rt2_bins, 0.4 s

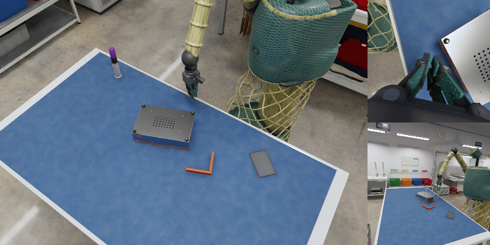R 596 24 935, -1 13 -99, 100 10 0, 6. Base. Camera 1092 978 2132, -25 -54 -81, -90 43 -1

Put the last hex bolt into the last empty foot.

0 127 145 128 128 128 135 246 128 128 128
